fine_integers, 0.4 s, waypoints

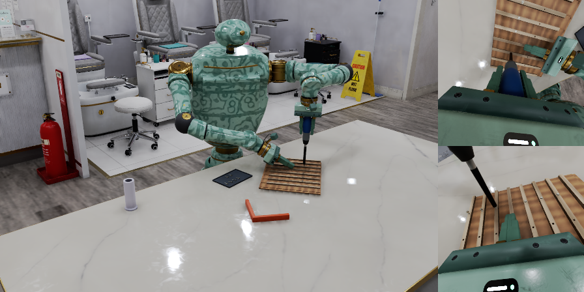R 492 215 31, 29 83 -48, 94 -33 1, 0. L 476 277 179, 0 0 -100, -33 -94 0, 34. Base. Camera 2152 -286 816, -92 10 -38, 11 99 0
49153,21464,3125,-18648,-13307,-11142,0,47639,27696,17922,30950,-5275,8,3429,0,0,0

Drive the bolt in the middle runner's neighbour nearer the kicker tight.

49202,21357,2101,-18885,-13386,-10916,0,47757,27791,17077,30939,-5270,-74,0,-4,6,0
